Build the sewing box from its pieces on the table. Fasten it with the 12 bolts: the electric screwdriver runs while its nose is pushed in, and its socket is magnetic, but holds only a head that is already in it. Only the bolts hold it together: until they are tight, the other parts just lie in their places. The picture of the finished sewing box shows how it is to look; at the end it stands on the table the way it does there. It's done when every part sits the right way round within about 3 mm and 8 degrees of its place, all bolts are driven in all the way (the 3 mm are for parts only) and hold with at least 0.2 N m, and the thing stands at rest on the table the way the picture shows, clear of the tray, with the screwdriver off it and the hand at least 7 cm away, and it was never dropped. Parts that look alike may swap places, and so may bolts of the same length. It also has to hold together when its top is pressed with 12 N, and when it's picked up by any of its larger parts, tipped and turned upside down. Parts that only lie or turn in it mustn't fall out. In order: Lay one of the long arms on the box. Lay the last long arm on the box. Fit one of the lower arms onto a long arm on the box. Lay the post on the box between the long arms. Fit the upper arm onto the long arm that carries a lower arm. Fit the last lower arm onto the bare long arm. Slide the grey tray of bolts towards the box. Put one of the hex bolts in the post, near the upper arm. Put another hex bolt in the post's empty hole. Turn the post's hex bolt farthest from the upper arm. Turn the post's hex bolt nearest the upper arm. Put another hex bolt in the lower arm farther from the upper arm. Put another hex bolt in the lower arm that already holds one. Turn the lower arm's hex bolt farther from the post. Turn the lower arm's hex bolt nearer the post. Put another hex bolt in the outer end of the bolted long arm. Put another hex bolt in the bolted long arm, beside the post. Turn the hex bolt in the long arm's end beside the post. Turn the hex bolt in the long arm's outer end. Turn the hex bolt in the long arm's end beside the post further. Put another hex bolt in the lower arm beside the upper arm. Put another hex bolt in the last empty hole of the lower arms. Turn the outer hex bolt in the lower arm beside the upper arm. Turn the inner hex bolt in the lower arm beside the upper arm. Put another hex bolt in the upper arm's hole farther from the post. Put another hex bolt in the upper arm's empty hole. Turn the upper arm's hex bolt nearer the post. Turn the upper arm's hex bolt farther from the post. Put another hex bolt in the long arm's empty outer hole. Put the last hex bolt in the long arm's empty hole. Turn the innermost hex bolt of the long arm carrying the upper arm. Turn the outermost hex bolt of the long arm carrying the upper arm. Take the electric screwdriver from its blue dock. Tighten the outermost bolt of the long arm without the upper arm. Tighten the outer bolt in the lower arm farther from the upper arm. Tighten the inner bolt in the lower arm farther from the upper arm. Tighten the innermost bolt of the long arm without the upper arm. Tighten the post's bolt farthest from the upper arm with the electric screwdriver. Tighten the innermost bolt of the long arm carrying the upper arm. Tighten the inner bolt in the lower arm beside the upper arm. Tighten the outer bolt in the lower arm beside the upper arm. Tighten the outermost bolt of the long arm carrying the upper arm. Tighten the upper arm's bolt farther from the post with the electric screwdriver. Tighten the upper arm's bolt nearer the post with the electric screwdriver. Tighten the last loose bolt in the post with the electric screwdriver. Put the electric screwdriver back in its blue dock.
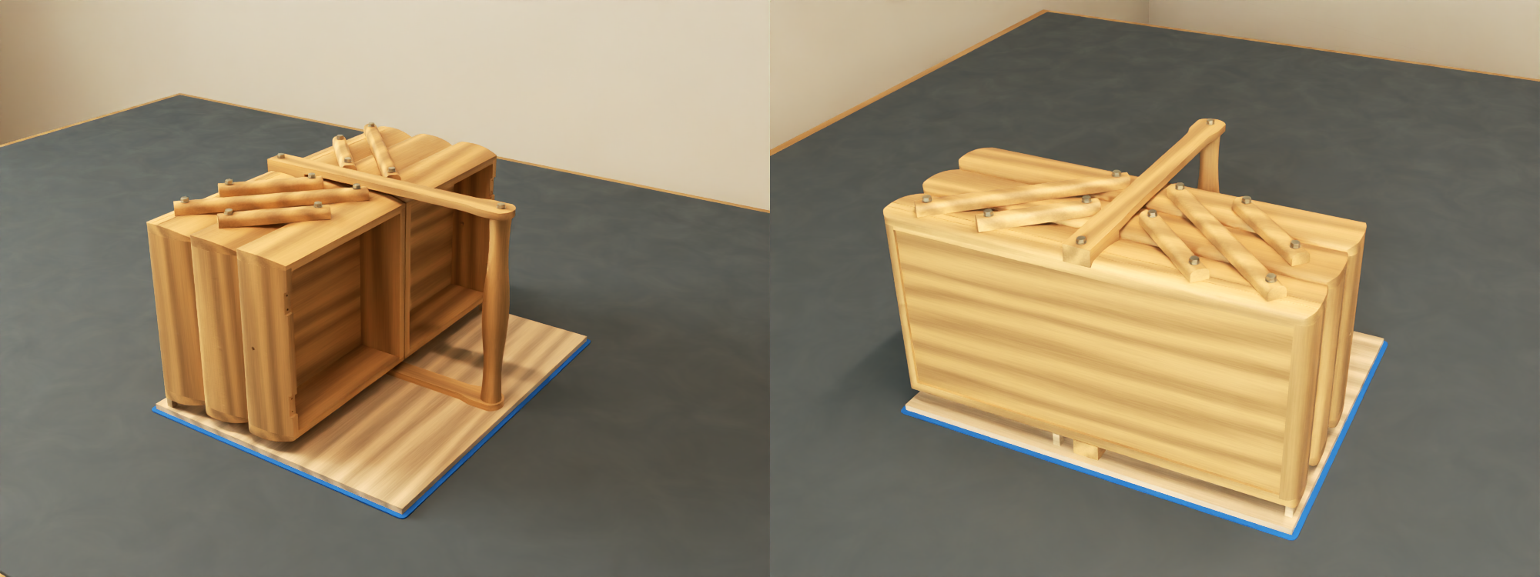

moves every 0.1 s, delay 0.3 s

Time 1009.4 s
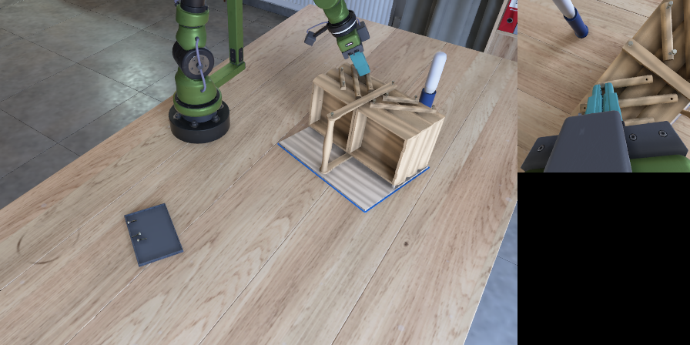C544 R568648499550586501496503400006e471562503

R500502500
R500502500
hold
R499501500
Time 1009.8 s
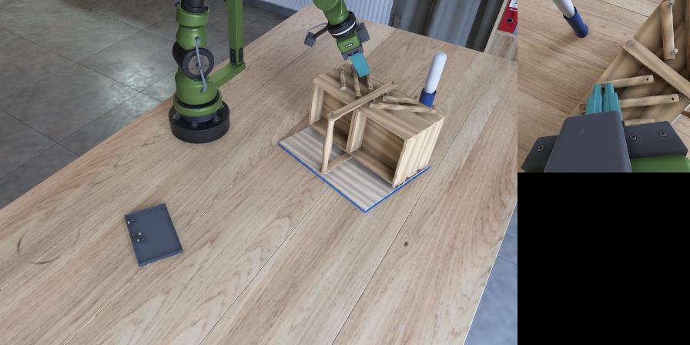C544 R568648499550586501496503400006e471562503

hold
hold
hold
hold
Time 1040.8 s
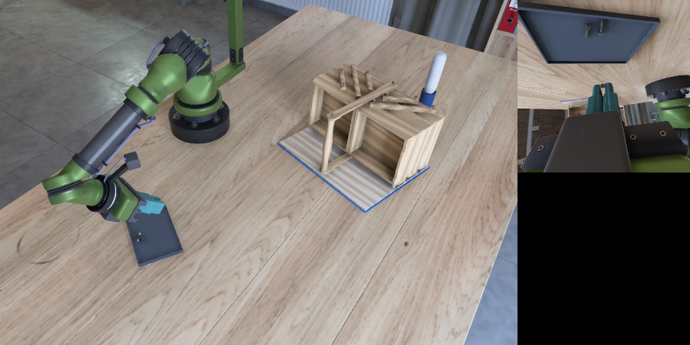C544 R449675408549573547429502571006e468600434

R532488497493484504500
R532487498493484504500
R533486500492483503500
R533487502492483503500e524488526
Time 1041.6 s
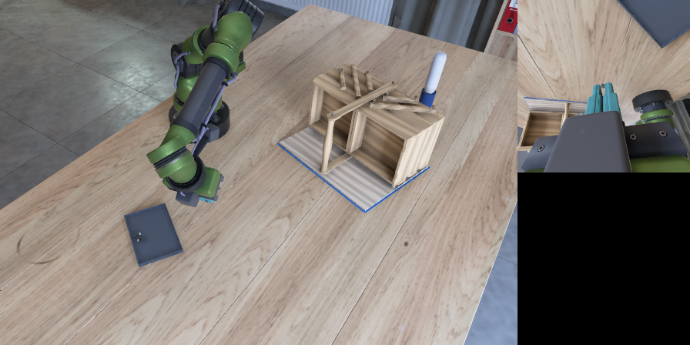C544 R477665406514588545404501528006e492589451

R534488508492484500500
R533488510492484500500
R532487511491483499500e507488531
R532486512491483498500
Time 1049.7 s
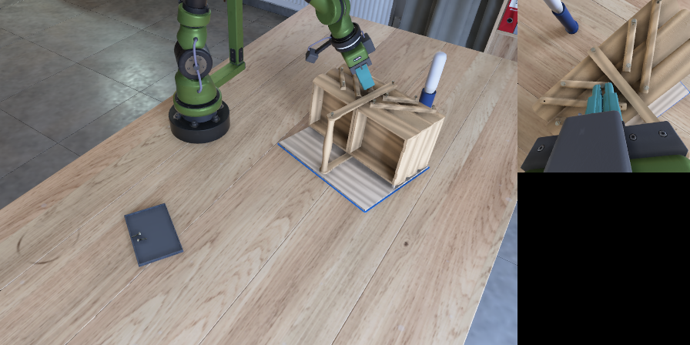C544 R567646482549587509515502401006e473562501

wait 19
R501500500499501503500
R501501500499502507500
R501501500499502507500
R500501500
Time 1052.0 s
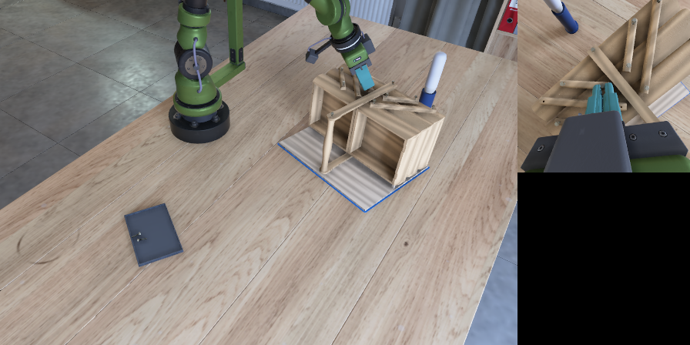C544 R567646482549587509515502401006e473562501

R500502500
hold
R500502500
hold
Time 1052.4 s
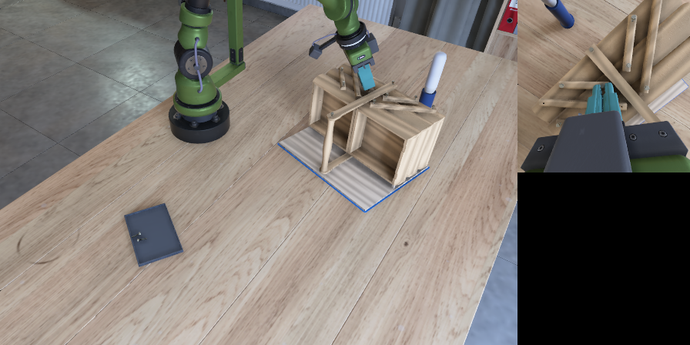C544 R568647482543590507513501401006e476563502

R500502500
hold
R500502500
hold
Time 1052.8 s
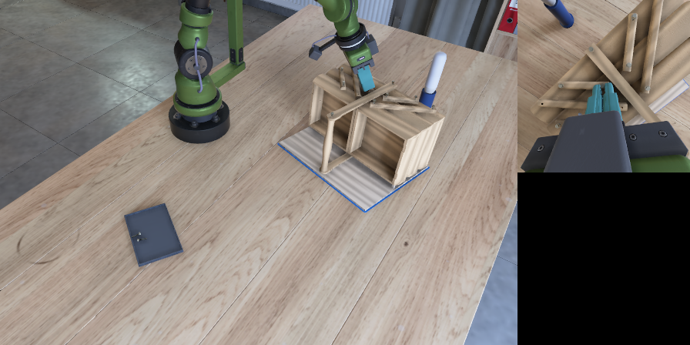C544 R568647482543590507513501401006e477563502

R500501500
hold
hold
hold
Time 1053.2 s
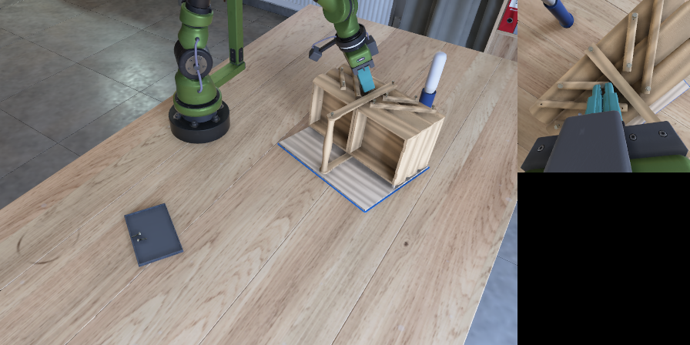C544 R568648482543590507513501401006e477563502

hold
hold
hold
hold
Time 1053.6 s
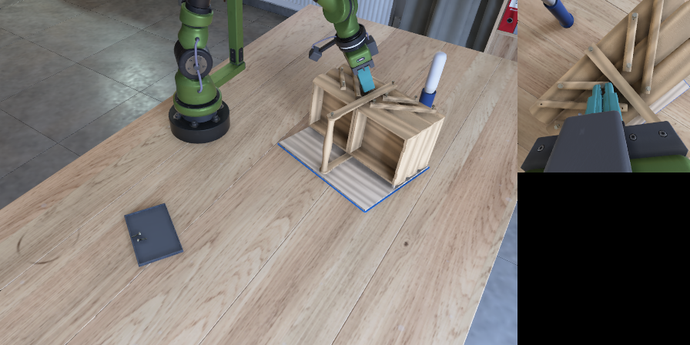C544 R568648482543590507513501401006e477563502

hold
hold
hold
hold
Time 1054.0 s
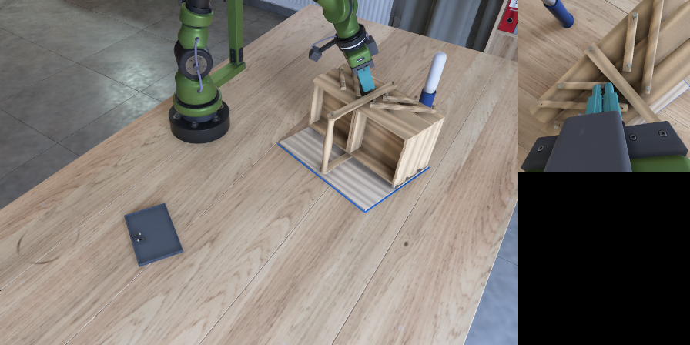C544 R568648482543590507513501401006e477563502

hold
R500502501500501500500
R499502501500502499500
R499503501500502499500
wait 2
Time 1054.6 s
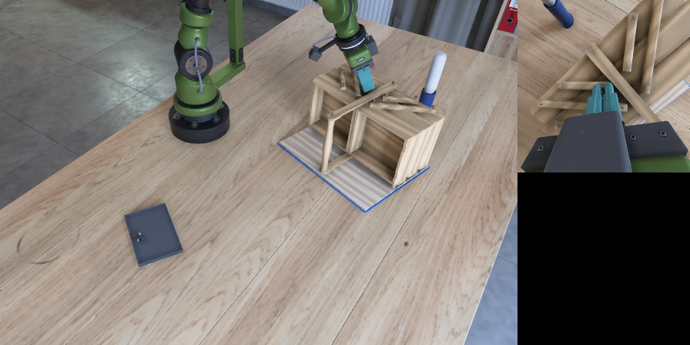C544 R568648482543590506512501401006e477563502

hold
hold
hold
hold
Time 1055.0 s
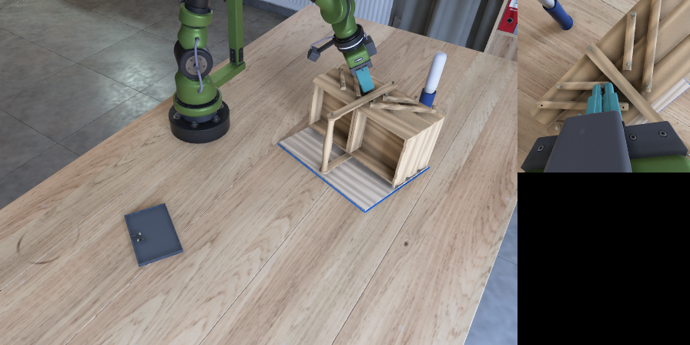C544 R567648482545589506510501401006e476563502

hold
hold
hold
hold
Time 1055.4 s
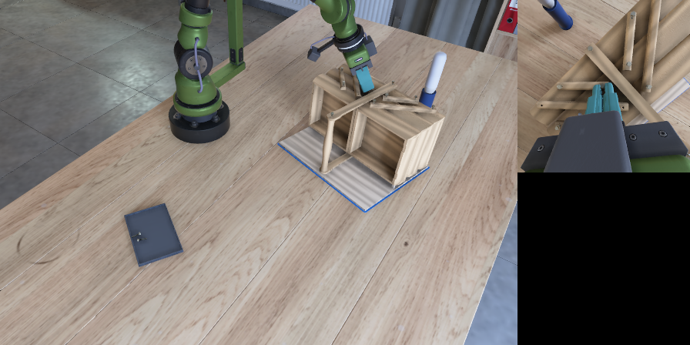C544 R567648482545589506510501401006e476563502

hold
hold
hold
hold
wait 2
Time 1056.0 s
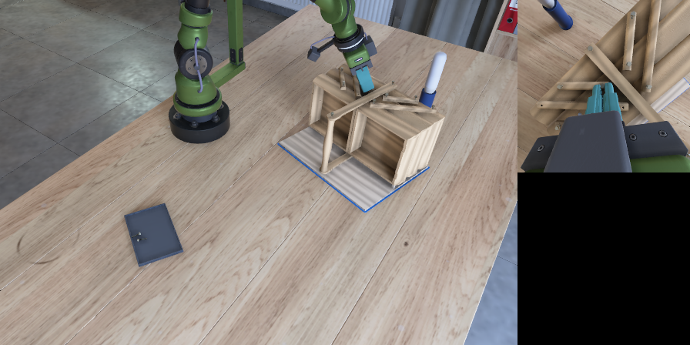C544 R567648482545589506510501401006e476563502

R500502500500500501514
hold
R500502500500500500505
hold
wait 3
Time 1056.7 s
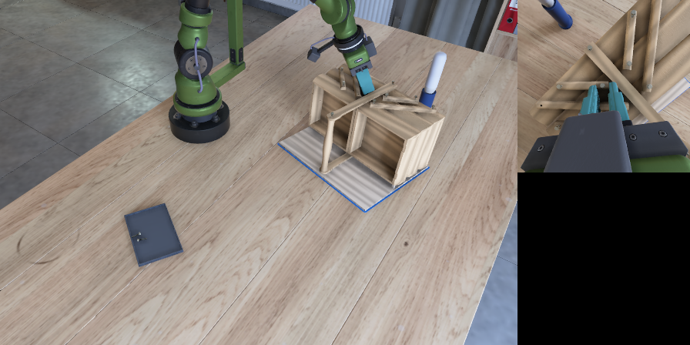C544 R567649482544589506510501401020e476563502

hold
R500499500500500503500
R500499500499500509500
R500499500498500514500
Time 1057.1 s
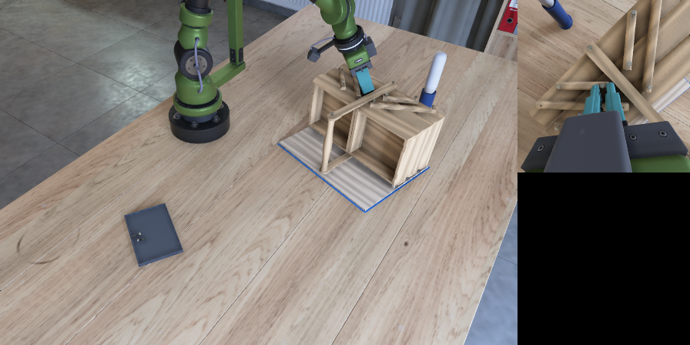C544 R567649482544589506510501401011e476563502

R501498500498500516500
R501498500498500516509
R502498500498500515500
R503497500498500515500
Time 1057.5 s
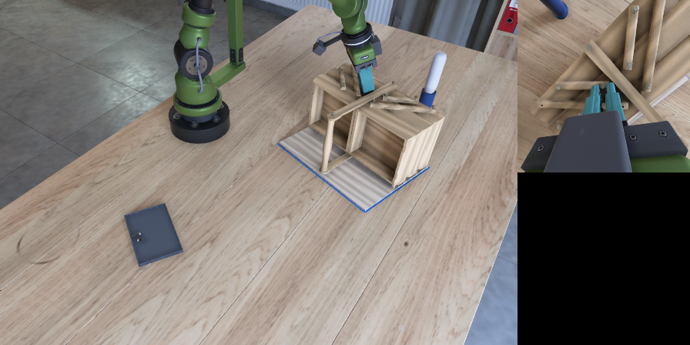C544 R567648482531595504510501401011e481564504

R504497501498500515500
R504498501498500512500
R503500500499500507500
R501500500
